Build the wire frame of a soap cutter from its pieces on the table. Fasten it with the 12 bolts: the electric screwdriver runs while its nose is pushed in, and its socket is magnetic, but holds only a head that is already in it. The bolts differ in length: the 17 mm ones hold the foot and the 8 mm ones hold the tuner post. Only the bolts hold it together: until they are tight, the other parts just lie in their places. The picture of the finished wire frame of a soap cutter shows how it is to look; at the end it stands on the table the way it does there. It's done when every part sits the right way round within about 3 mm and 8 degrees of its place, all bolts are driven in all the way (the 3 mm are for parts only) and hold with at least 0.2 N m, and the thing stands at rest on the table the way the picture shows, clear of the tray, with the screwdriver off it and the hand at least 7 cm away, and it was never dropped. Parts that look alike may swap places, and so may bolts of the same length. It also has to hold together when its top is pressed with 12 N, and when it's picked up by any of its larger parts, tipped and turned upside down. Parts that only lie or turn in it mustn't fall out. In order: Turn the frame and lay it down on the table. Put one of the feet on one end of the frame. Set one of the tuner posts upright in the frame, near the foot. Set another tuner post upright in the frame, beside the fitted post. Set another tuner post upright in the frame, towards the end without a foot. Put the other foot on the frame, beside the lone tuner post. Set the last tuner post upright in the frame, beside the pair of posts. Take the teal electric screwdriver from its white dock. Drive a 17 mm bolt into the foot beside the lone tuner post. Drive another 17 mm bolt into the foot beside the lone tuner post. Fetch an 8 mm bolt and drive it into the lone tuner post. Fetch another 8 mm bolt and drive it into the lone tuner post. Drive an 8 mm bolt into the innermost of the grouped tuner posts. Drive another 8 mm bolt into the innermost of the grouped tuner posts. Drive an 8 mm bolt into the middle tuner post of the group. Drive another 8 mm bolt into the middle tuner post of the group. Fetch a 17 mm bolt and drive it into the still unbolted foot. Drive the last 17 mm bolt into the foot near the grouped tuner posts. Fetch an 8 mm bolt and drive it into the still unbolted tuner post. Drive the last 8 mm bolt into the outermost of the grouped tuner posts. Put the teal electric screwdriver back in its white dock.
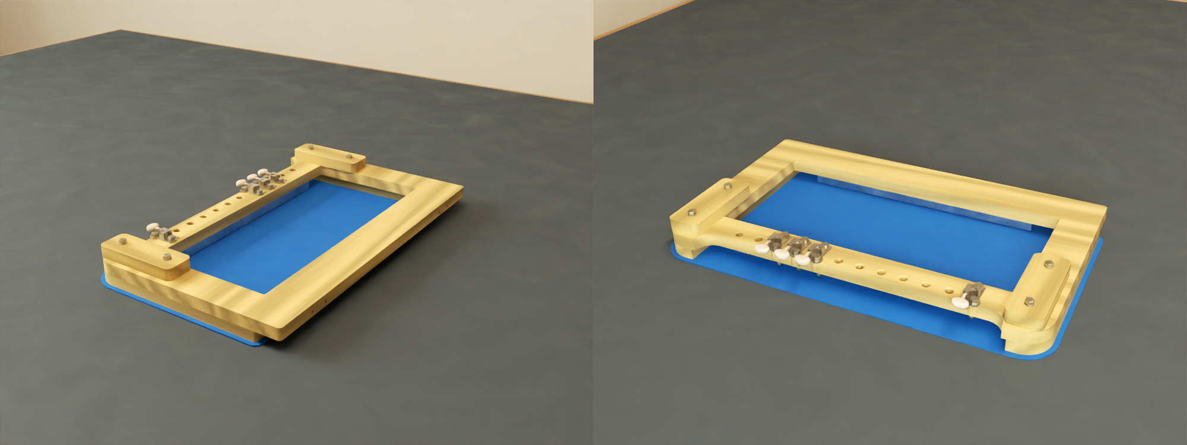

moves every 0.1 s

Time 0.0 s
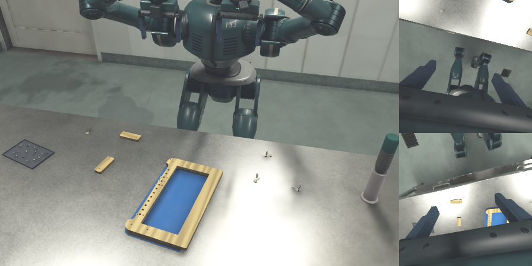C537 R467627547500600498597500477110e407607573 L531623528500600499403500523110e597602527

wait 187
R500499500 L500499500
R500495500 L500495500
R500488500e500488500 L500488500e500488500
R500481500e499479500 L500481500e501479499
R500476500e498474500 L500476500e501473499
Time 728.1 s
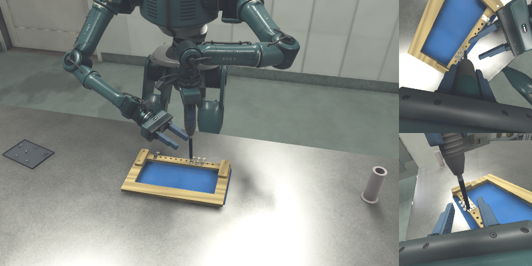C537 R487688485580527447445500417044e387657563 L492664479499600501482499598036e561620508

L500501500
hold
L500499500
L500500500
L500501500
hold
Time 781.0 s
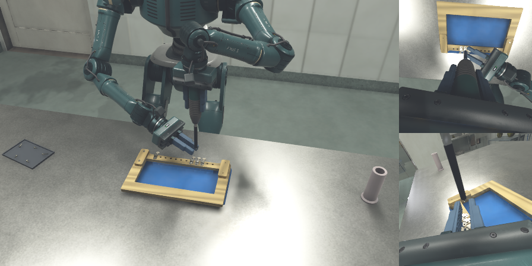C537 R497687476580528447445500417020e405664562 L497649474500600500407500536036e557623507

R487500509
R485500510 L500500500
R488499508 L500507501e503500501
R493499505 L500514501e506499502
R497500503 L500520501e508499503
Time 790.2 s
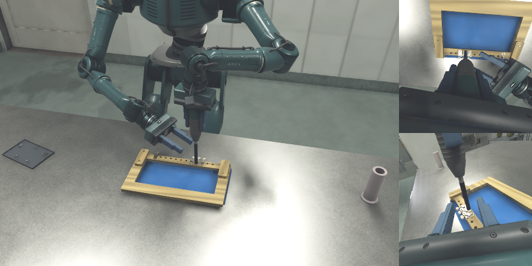C537 R490687480580528447445500417044e398665566 L497665474500600500407500536035e561624509

hold
hold
L500501500
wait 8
L500502500
L500503500
L500504500
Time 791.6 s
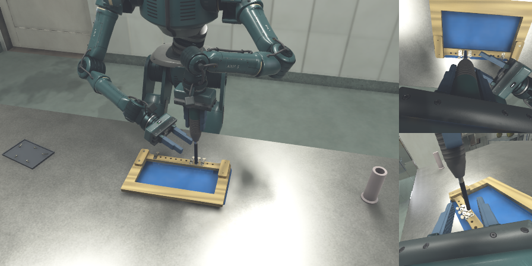C537 R490687480580528447445500417044e398665566 L497665474500600500407500536036e560629510

L500504500
L500504500
L500504500
L500504500
L500504500
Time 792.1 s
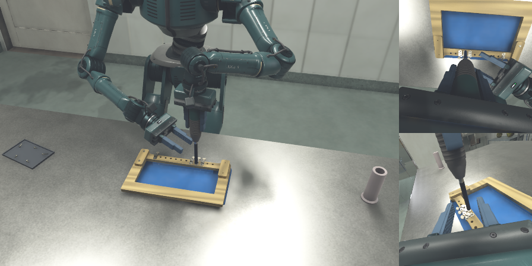C537 R490687480580528447445500417044e398665566 L497666474500600500407500536036e560629510

hold
hold
Le498507503
L500504500
L500505500
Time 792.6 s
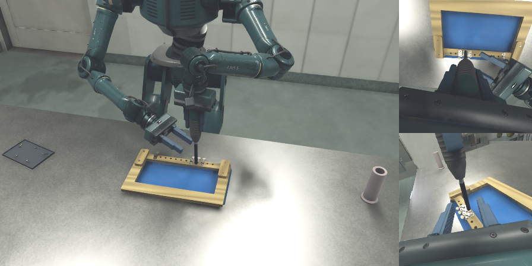C537 R490687480580528447445500417044e398665566 L497666474500600500407500536036e559631511

hold
hold
R500500499500500501462 L500504500
R500501499502500502500 L500505500
R500503499503500504500
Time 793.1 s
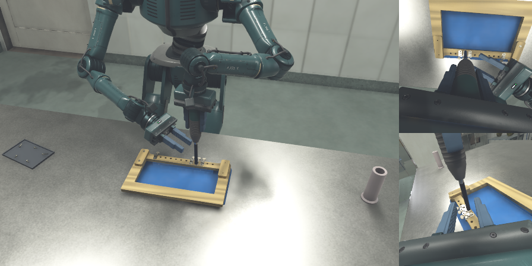C537 R490687480580529447445500417030e398664566 L497666474500600500407500536036e559631511

R499505499505500508500
R499507498508500512500
R498508497509500514500 L500505500
R498508497510500514500
R498508497510500514500
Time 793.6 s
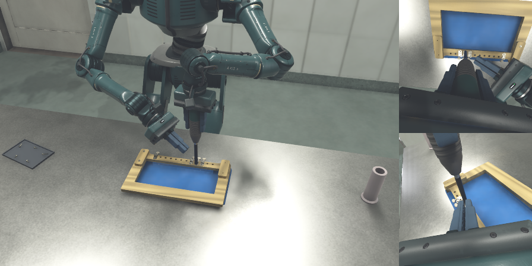C537 R490691479573549452445499416003e399660560 L497667474500600500407500536036e559631511

R497509498510500514500 L500505500
R497511498509500513500
R497514498507500511500
R499515499504500506500
R500515500 L500505500
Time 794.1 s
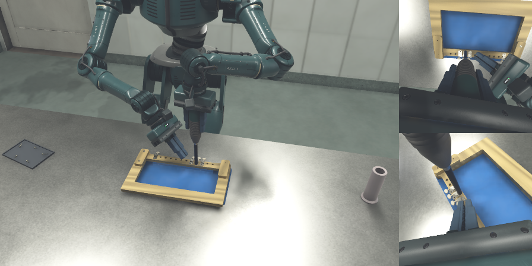C537 R489697478558571461445500417003e404657553 L497667474500600500407500536036e559631511

R500512500
R500507500500500500500
hold
hold
L500506500
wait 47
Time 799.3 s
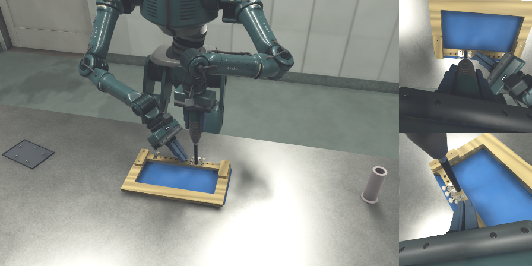C537 R489700478558571461445500417003e404657554 L497667474500600500407500536036e559631511

hold
hold
hold
hold
L500503499
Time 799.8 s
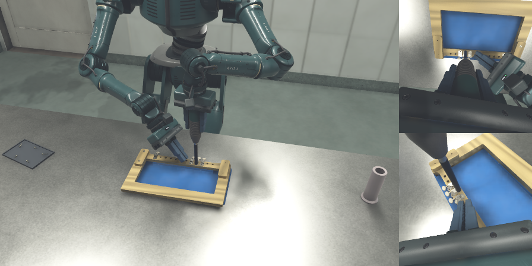C537 R489700478558571461445500417003e404657554 L497667474500600500407500536036e559631511

L500499500e503495499
L500495500
L500492500e504490497
R497501502 L500483500e504482494
R492496505 L500472500e504473492
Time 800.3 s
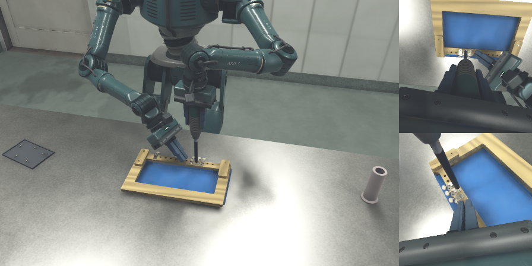C537 R489700478558571461445500417003e404658554 L497663474500600500407500536036e560626509

R482488511501501500500 L500466504e506468493
R473479516502502499508 L501461510e508466495
R467479517505506498500 L501466512e508469497
R465483514510511496500 L501477509e506476499
R463491509516517494500 L501488505
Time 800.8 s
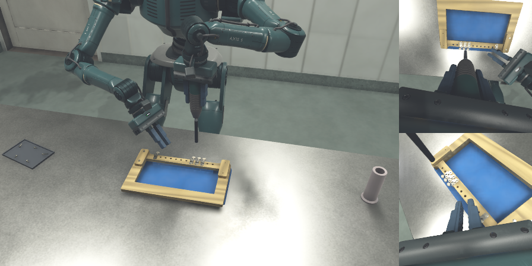C537 R472690486556573462435511425011e390656561 L497646478500600500407500536036e564611507

R464497503520521493500 L500495502
R466501501522524493500
R465501501522527493500
R465501501521528493500
R464501500521527493500
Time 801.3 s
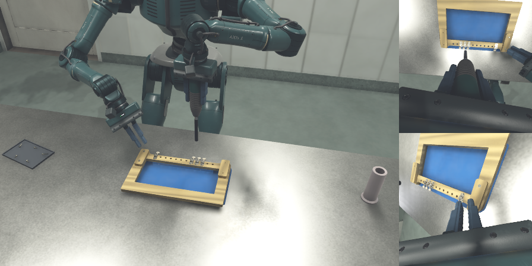C537 R455690485550580467415541468011e383656566 L497646479500600500407500536036e564610507

R464502500521528494500
R464502501520529494500
R465501501519529495500
R463500500519529495500
R464500500518530495500
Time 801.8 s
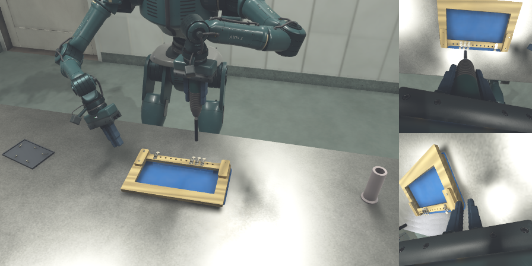C537 R432691485543586474422550538011e379654569 L497646479500600500407500536036e564610507

R464502500517530496500
R465502501517530496500
R464501501516531497500
R464501501516531497500
R465501501515531497500
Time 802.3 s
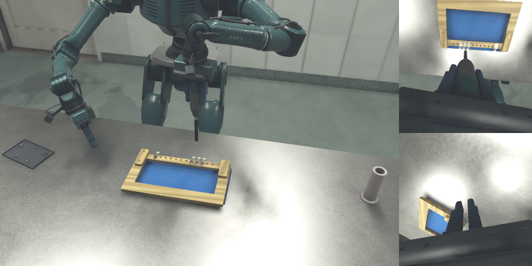C537 R412692485535591479463534586011e375652570 L497646479500600500407500536036e564610507

R466500500514532498500
R465500500514532499500
R464500501514533499500
R464499501512533499500
R465500501511532499500
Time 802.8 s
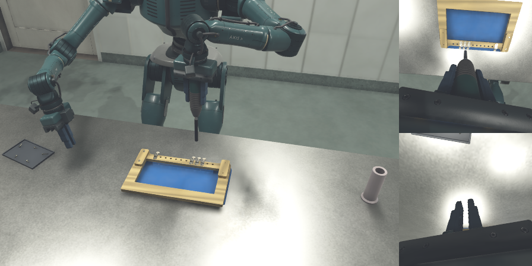C537 R392692485526595483522511597011e373649570 L497646479500600500407500536036e564610507

R464501500511533500500
R465501500511534500500
R465500500510533501500
R464500501510534501500
R464500501509534502500
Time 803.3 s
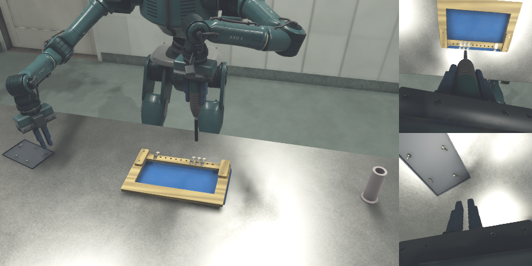C537 R375693486517598488572496570011e372646567 L497646479500600500407500536036e564610507

R465500500508534502500
R465499500507534503500
R465500501507534503500
R464500501506534504500
R465500500505533504500
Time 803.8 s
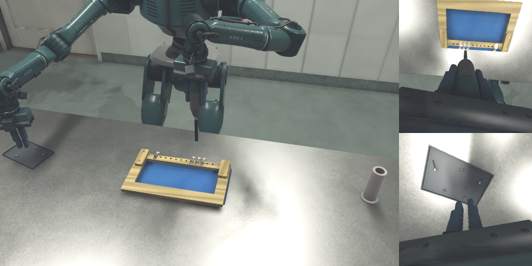C537 R354693487506600495600495506011e372641561 L497646479500600500407500536036e564610507

R467500501504531504500e504492487
R473508500503525504500e509497485 Le501497500
R481521500502518503500e514500485
R490525500501510502500
R497523500
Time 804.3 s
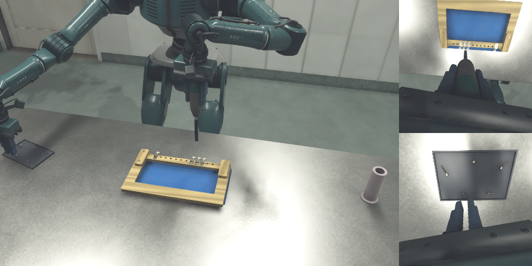C537 R343701487500600498595499470011e377638554 L497646479500600500407500536036e564609507

R499514500500500501500
hold
hold
hold
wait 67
R501501502
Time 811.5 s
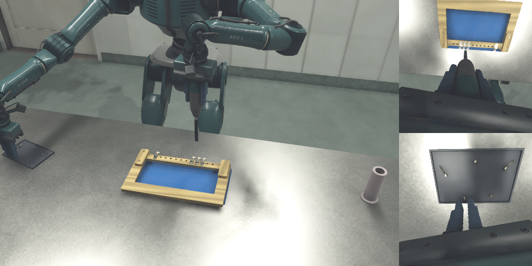C537 R343703487500600498596500471011e378638553 L497646479500600500407500536036e564609507

R502501506e502512508
R502502509
R503504510e502517512
R502504509
R501504505
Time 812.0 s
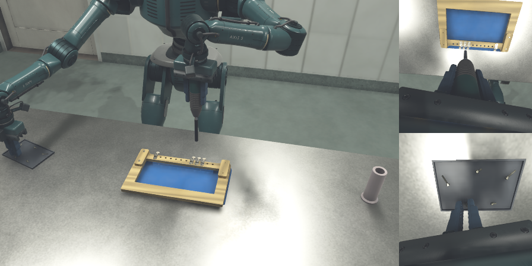C537 R344705491500600498596500471011e378645558 L497646479500600500407500536036e564609507

R500504501
R500505500
R500503500
R500501500
hold
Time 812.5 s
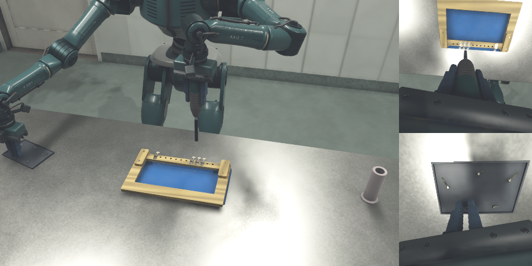C537 R344706492500600498596500471011e378645558 L497646479500600500407500536036e564609507

R500500500500501500496
R500500500
hold
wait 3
R501500501
R503499502
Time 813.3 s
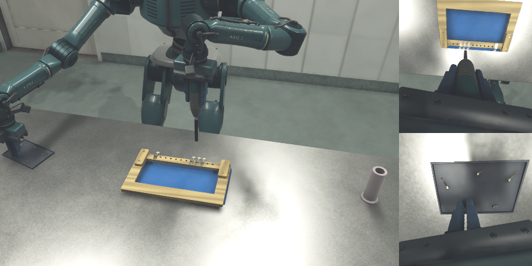C537 R345706492500600498595500470006e378646558 L497646479500600500407500536036e564609507

R504499504e504508505
R505499505
R505501506e506510506
R504501505
R503501503
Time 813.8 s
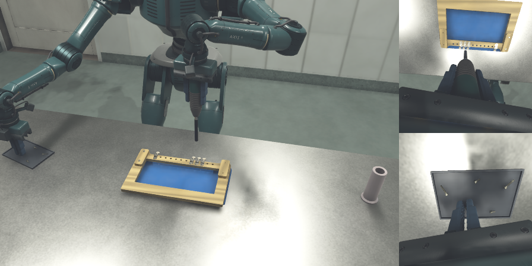C537 R347706494500600498595500470006e380650561 L497646479500600500407500536036e564609507

hold
R500500500500500500505
hold
hold
hold
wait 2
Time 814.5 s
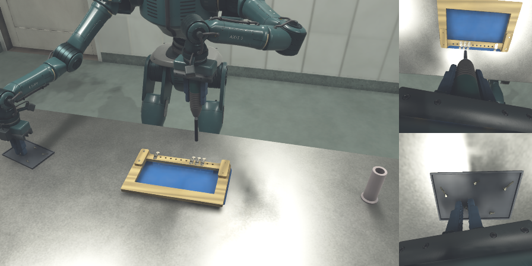C537 R347707495500600499595500470011e380650561 L497646479500600500407500536036e564609507

R500498500
R500494500
R499491498500500500503
R498491495
R498494495500500500495
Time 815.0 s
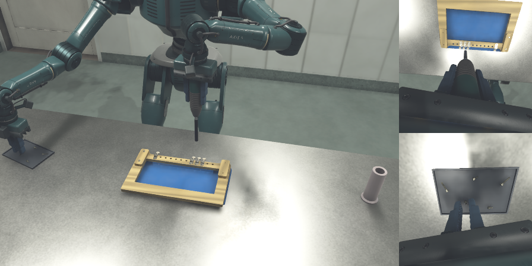C537 R347703493500600498595500470014e380649560 L497646479500600500407500536036e564609507

hold
R500500499
hold
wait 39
R499499499
R499497496500501500500e504497493
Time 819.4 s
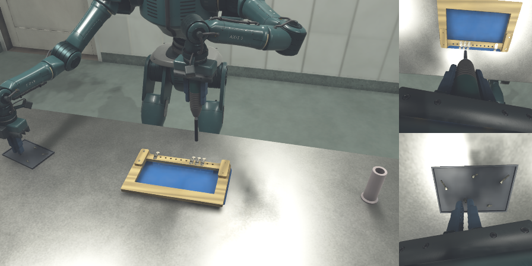C537 R346703492500600498595500470009e380648559 L497646479500600500407500536036e564609507

R499498494500502500500
R499502494500502500500
R498504496500502500500
R499502498
hold
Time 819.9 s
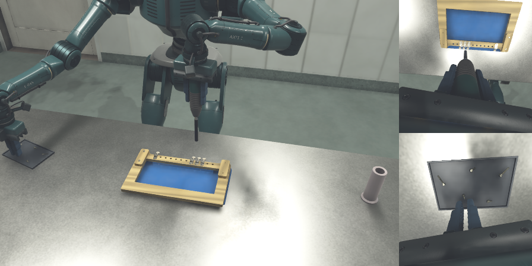C537 R346703490500600498594500467009e381645556 L497646479500600500407500536036e564609507

hold
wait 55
R500502500
R500504500
R500505500
R500505500
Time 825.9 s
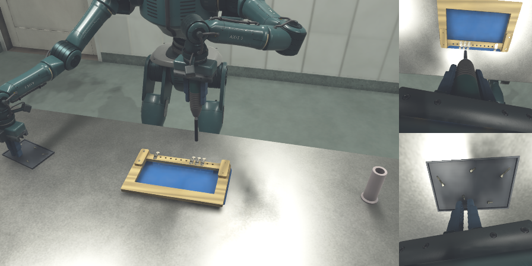C537 R346705490500600499594500467009e382645555 L497646479500600500407500536036e564609507

R500505500
R500504500
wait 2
R500500500500500500503
R500500500500500500503
R500500500500500500503
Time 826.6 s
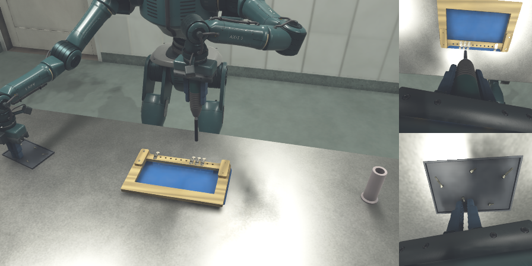C537 R346706490500600499594500467009e382645555 L497646479500600500407500536036e564609507

R500499500500500500503
R500499500500500500497
hold
R499500501
R500501502
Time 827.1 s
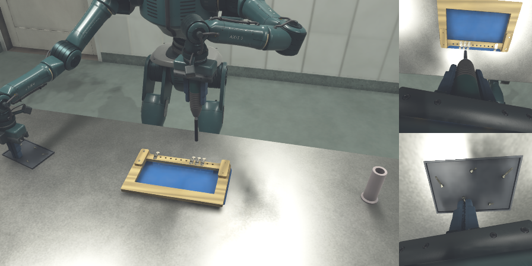C537 R346706490500600499594500467003e382645555 L497646479500600500407500536036e564609507

R501501503
R501502502
R500502501
hold
R500501500500500500495
